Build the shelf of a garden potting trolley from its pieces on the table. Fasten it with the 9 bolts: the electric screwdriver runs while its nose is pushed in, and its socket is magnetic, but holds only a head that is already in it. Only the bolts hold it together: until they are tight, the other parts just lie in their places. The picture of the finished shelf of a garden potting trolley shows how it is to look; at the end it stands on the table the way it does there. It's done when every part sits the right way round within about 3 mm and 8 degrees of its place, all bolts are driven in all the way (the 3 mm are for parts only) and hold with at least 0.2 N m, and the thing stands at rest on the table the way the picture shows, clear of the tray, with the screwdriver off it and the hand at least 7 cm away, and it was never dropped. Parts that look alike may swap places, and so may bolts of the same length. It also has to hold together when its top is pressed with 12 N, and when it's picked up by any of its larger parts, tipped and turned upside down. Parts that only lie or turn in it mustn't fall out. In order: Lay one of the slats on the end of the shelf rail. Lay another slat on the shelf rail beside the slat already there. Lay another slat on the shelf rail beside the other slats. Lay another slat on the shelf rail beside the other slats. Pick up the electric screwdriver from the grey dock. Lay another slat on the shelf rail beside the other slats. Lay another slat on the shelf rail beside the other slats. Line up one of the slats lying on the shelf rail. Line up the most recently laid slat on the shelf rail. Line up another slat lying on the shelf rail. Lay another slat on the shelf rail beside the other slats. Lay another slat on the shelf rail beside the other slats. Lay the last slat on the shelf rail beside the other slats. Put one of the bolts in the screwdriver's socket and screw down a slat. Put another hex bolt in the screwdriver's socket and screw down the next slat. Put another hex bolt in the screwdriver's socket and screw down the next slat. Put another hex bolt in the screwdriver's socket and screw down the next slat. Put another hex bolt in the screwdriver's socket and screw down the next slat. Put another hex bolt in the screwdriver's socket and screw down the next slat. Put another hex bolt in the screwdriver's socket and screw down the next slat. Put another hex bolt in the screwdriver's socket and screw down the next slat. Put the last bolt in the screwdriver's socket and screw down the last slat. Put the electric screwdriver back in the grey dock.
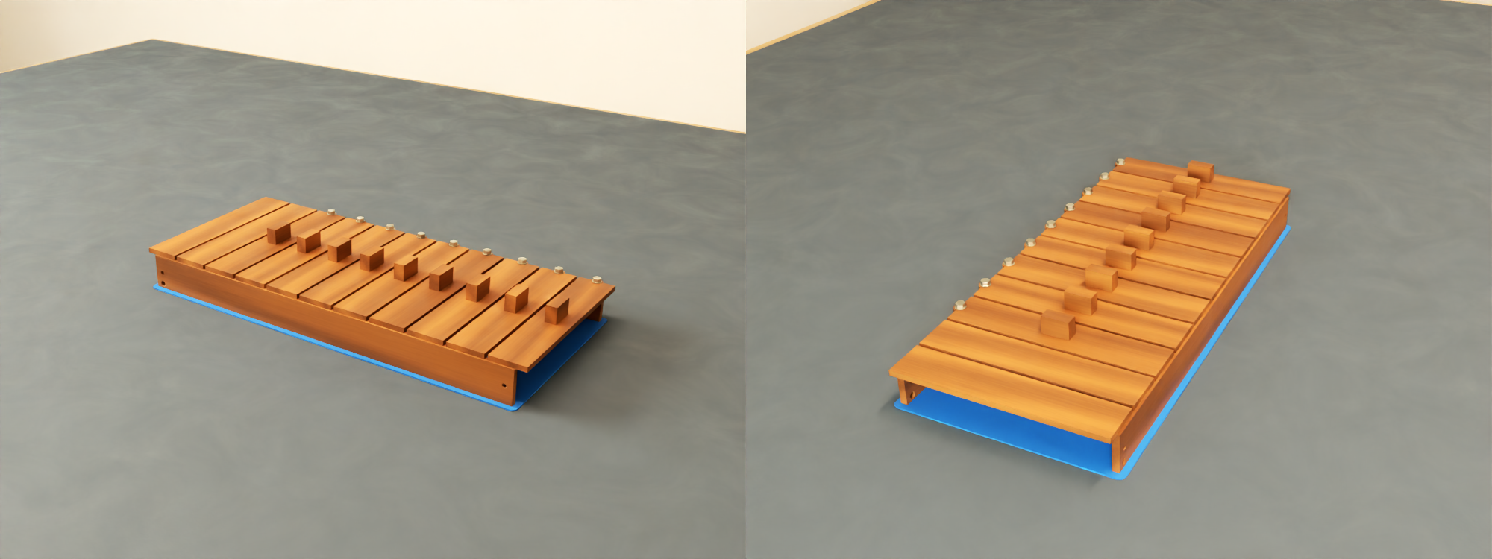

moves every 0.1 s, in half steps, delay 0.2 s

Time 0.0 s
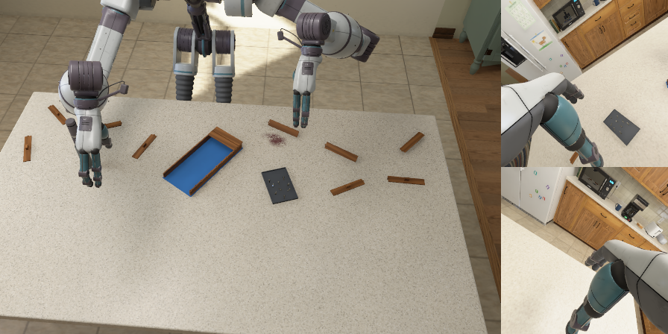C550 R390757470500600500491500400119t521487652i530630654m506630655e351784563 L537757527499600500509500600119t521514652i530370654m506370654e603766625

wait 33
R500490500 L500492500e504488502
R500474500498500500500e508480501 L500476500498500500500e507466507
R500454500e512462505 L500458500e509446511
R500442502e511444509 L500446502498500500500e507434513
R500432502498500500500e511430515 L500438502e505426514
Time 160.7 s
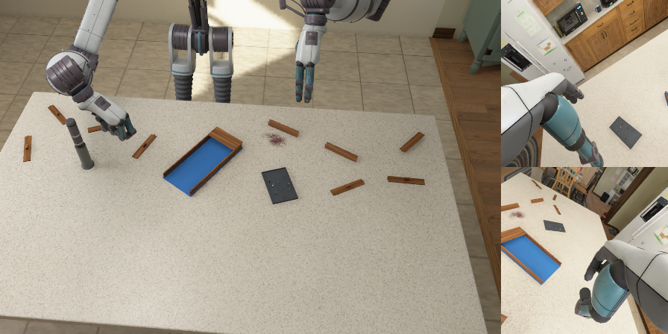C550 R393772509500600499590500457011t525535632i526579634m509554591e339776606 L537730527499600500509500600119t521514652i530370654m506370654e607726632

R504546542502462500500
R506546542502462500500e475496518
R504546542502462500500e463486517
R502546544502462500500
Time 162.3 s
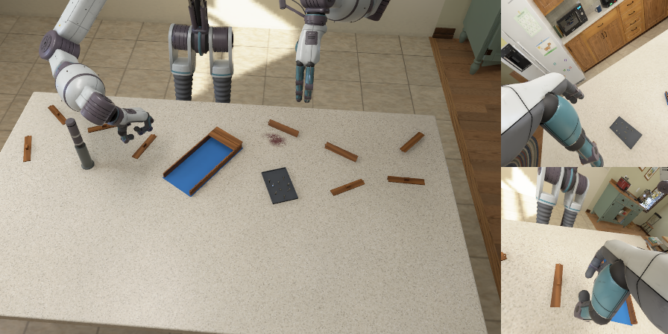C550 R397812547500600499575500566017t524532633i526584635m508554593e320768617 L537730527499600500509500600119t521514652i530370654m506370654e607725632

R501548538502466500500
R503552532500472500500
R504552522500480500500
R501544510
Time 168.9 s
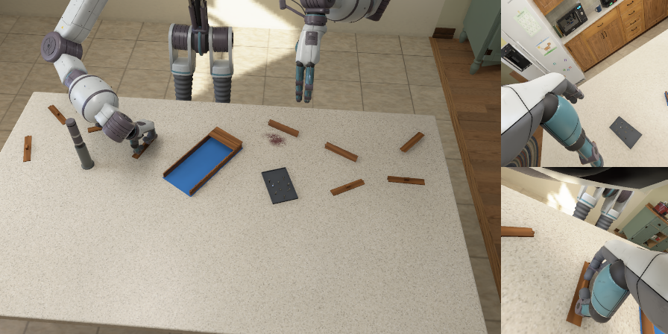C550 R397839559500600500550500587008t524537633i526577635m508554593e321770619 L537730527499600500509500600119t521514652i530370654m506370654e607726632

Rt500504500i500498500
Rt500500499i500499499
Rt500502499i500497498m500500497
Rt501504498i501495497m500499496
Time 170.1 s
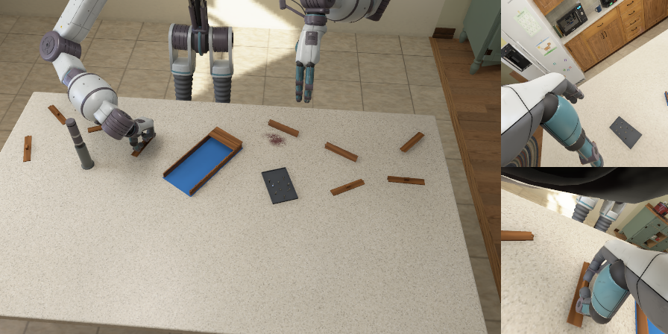C550 R396834559500600500550500587003t524539633i527572635m508554584e320769619 L537730527499600500509500600119t521514652i530370654m506370654e607726632

R500468500m500501498
R500486500m500501498
Rm500501498
hold
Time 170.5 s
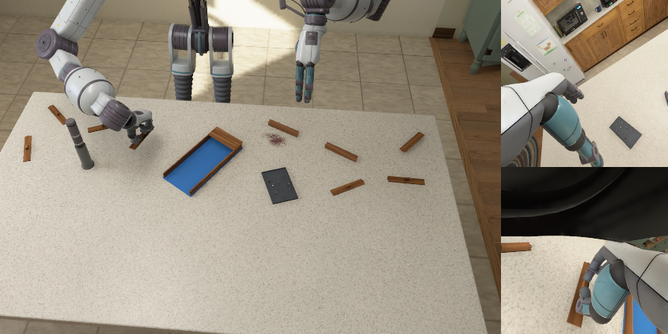C550 R396825559500600500550500587004t524539633i527572635m508555580e318767618 L537730527499600500509500600119t521514652i530370654m506370654e607726632

hold
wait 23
R502500500500502500500
R510498499500506500500
R522498498500514500500
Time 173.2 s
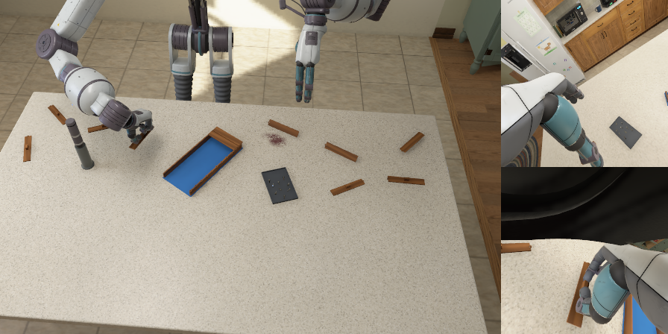C550 R396825559500600500550500587004t524539633i527572635m508555578e318767618 L537730527499600500509500600119t521514652i530370654m506370654e607726632

R536498497500524500500
R546496496500532498500
R550496496498536498500
R550496496498536498500
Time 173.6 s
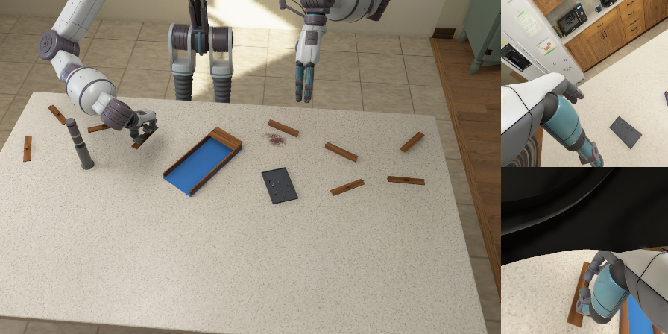C550 R401825558500600500559500581004t524539633i527572635m508555578e319769618 L537730527499600500509500600119t521514652i530370654m506370654e607726632

R552496496498536498500
R552496496500538498500
R552496498500538498500
R552496496498538498500
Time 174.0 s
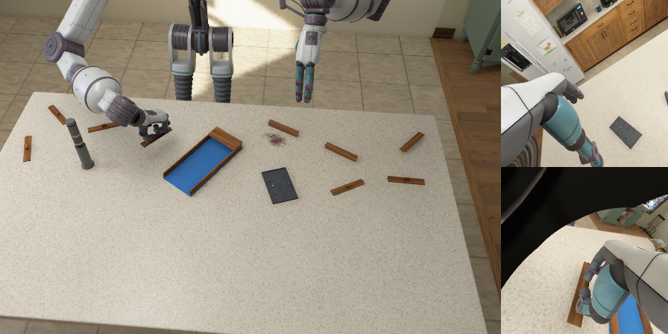C550 R412824557500600499578500562004t524539633i527572635m508555578e323773621 L537730527499600500509500600119t521514652i530370654m506370654e607726632

R552496496498538498500
R554496495498536498500
R554496495498536498500
R552496496498538498500
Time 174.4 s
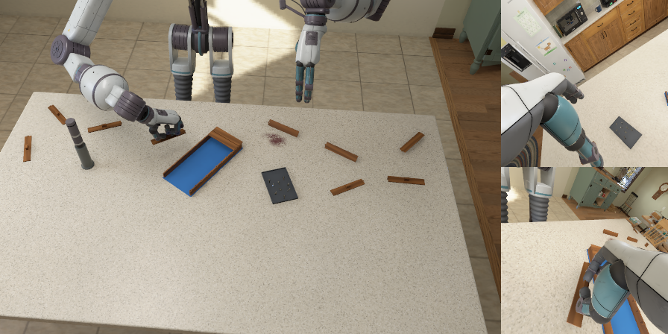C550 R423823556500600500593500538004t524539633i527572635m508555578e327778624 L537730527499600500509500600119t521514652i530370654m506370654e607726632

R552496498498538498500
R552496496496538498500
R552496496496538498500
R554496497498536498500
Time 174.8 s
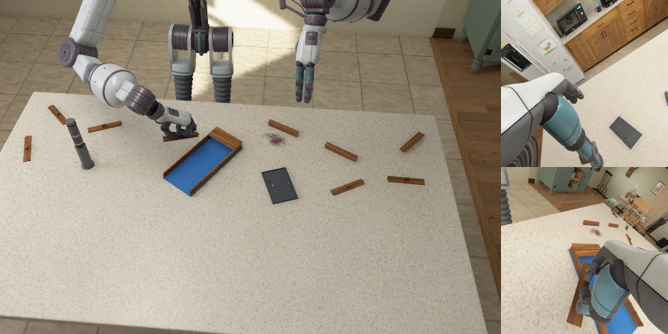C550 R435822555500600499599500511004t524539633i527572635m508555578e332783628 L537730527499600500509500600119t521514652i530370654m506370654e607726632

R554496497498536498500
R554496495498538498500
R552498496498538500500
R552498496498536500500e560534527
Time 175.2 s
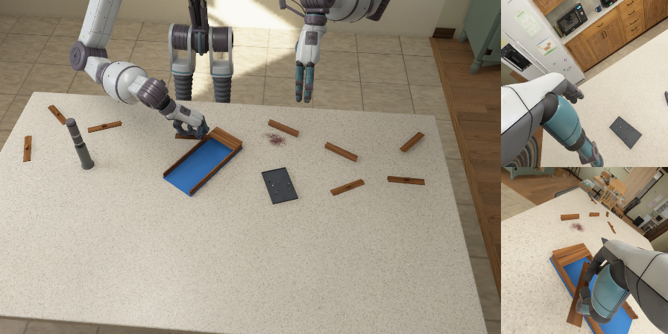C550 R446821554500600498599499483004t524539633i527572635m508555578e340789632 L537730527499600500509500600119t521514652i530370654m506370654e607726632

R552496498496536500500
R552496498496538500500
R552500498498538500500
R546504498498532500500
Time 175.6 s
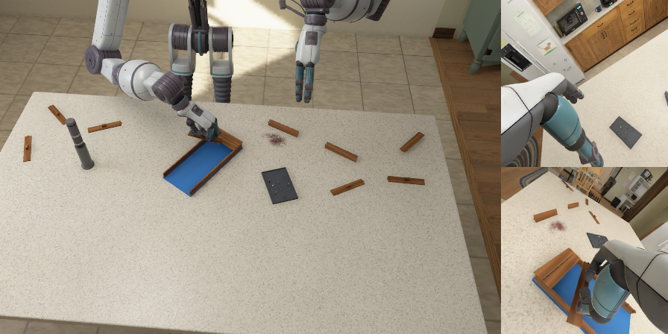C550 R457821553500600498590499456004t524539633i527572635m508555578e353796637 L537730527499600500509500600119t521514652i530370654m506370654e607725632

R536516499498526500500
R524528498498518500500 L500500500
R512540499
R504540500498502500500
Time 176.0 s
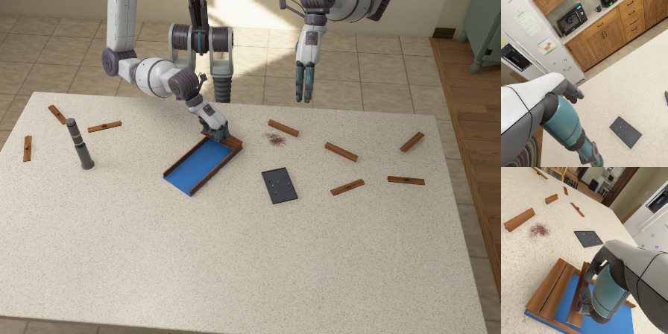C550 R467822552500600498577499436004t524539633i527572635m508555578e366801642 L537730527499600500509500600119t521514652i530370654m506370654e607726632

R500532500
R500518500
hold
hold
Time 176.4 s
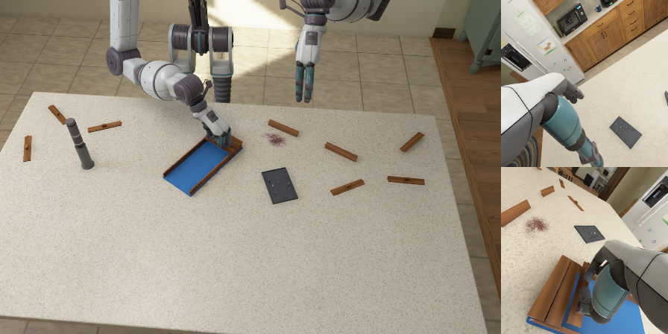C550 R468830552500600497574499433004t524539633i527572635m508555578e368802645 L537730527499600500509500600119t521514652i530370654m506370654e607726632

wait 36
Rt501506498
hold
hold
hold
hold
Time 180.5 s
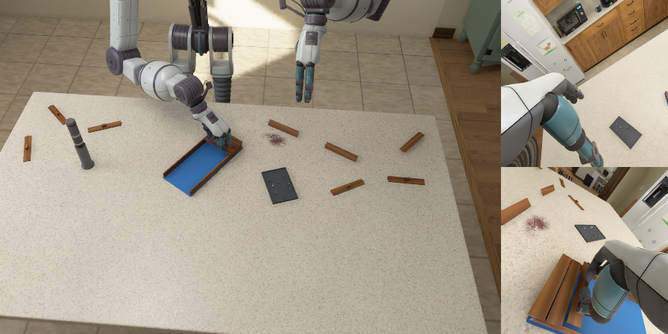C550 R468831552500600497574498433004t524539633i527572635m508555578e368802646 L537730527499600500509500600119t521514652i530370654m506370654e607726632

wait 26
R498500502
R496500504500500502500
R495502506
R495504506
R496504504
R498504502500500502500
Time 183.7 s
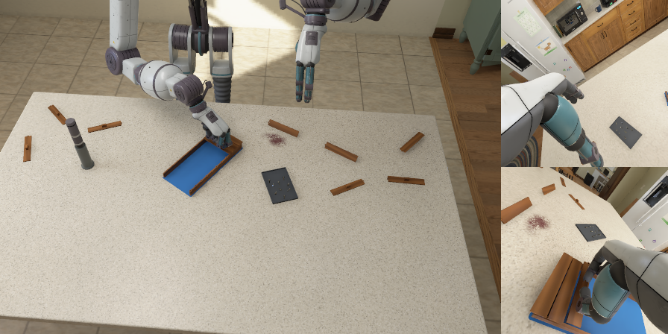C550 R468831553499600497574499433004t524539633i527572635m508555578e368802646 L537730527499600500509500600119t521514652i530370654m506370654e607726632

R500506500
R500506500
R500504500
hold
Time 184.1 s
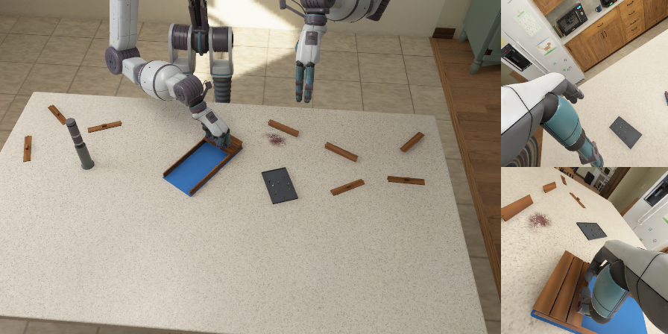C550 R467832553498600497574500433004t524539633i527572635m508555578e367802647 L537730527499600500509500600119t521514652i530370654m506370654e607726632

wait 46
Rt502505499i501495498
Rt501502499i501498499
Rt499500500i499500500
Rt500499500i500501500
Rt500499500
R500502500t500499500i500501500
Rt500498500i500502500
Rt500494500i499507499m500499502
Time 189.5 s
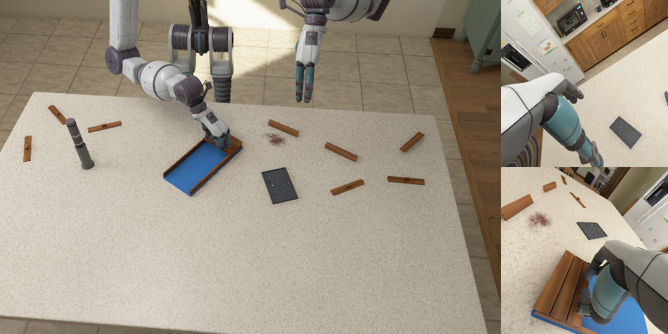C550 R467832553498600497574500433007t524537633i527574636m508555578e367802647 L537730527499600500509500600119t521514652i530370654m506370654e607726632

Rt500491500i498512499m500499507
Rt500495500m500498509
Rt500499500i500504500m500499509
R500496500t500503500m500500507
R500490500t500502500m500501505
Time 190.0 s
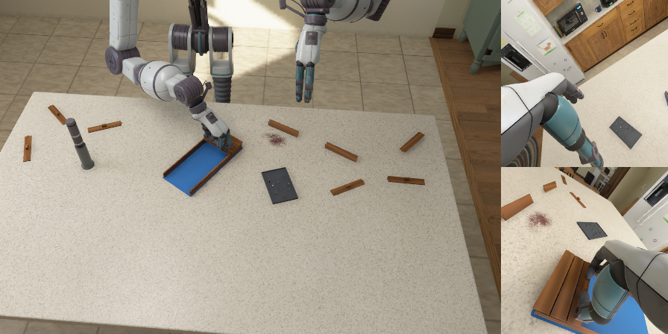C550 R467832553498600497574500433019t524530633i525585635m508554585e367802647 L537730527499600500509500600119t521514652i530370654m506370654e607726632

R500478500
R500468502
R500466502
R500472502m500500501
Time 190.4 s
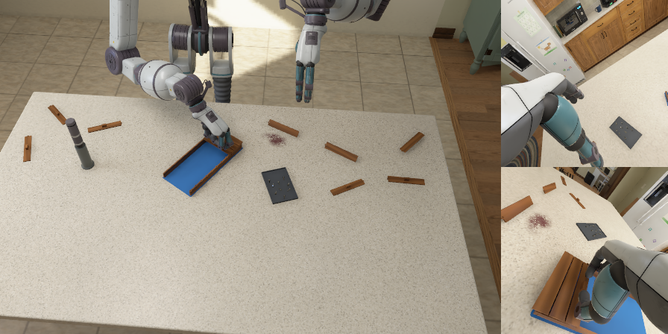C550 R467830553498600497574500433017t524532633i526585635m508554592e367802647 L537730527499600500509500600119t521514652i530370654m506370654e607726632

R500482502
hold
hold
hold
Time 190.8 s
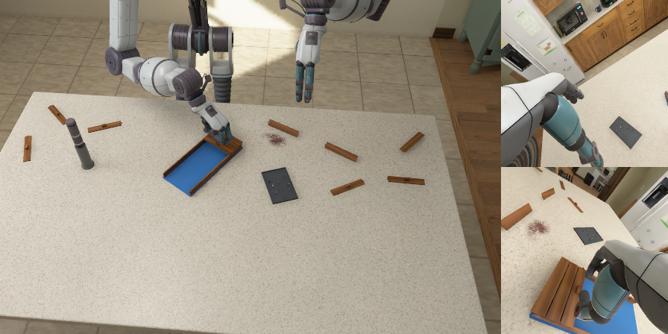C550 R467824554498600497574500433017t524532633i526585635m508554593e368802645 L537730527499600500509500600119t521514652i530370654m506370654e607726632

hold
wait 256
R498490500
R492468501500498500500
R470462507500492500500
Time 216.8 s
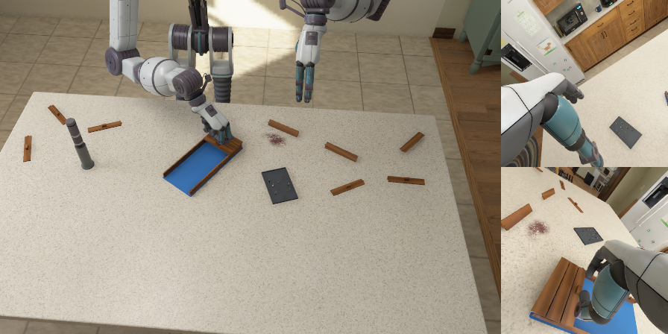C550 R467824554498600497574500433017t524532633i526585635m508554593e368802645 L537730527499600500509500600119t521514652i530370654m506370654e607726632

R435478516502484500500
R410498524502478500500
R400504525502474500500
R400506527502474500500
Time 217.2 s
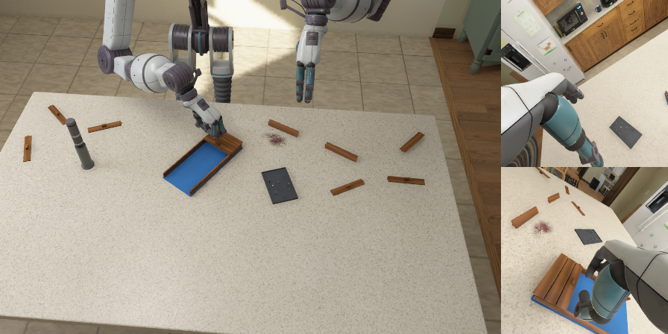C550 R458818556498600497579500439017t524532633i526585635m508554593e360800644 L537730527499600500509500600119t521514652i530370654m506370654e607726632

R402506524504474500500e398458525
R402506524504474500500
R400508525504476500500
R398508525502476500500
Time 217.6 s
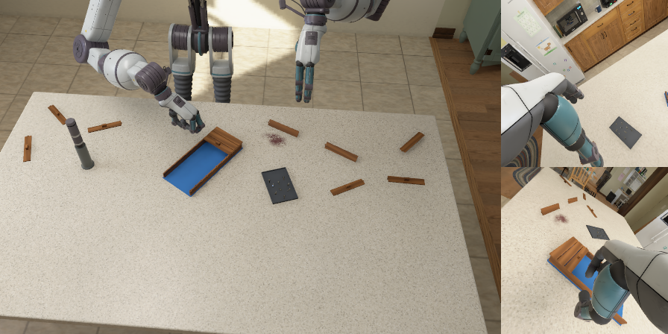C550 R436819562499600497590500456017t524532633i526585635m508554593e337792648 L537730527499600500509500600119t521514652i530370654m506370654e607726632

R398506525502474500500
R400506527504474500500
R402506524504476500500e426436526
R402506524502476500500
